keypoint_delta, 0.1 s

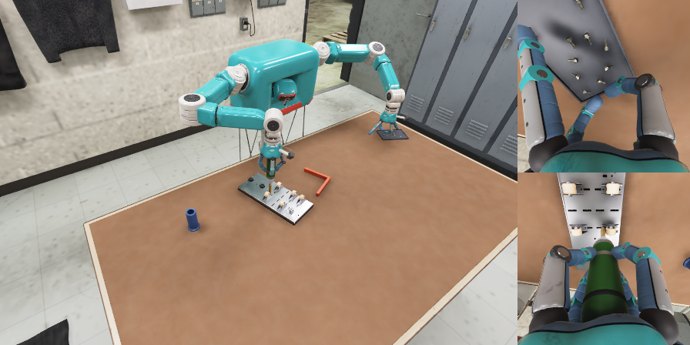R 46 725 880, -2 100 -2, -100 -2 -6, 27, tips 0 -21 121, 22 0 122, 0 19 123, -19 0 122. L 692 869 1374, 0 100 0, 34 0 -94, 9, tips 0 11 111, 91 0 113, 0 -11 111, -95 0 110. Base. Camera 895, 0 65 76, 100 0 0

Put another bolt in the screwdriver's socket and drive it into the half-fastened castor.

R499501500486499499515500501t500530479i457497461m500458464r541497464 L500500500501500496498500505t500500499i503500497m500500500r498500499 B500500500
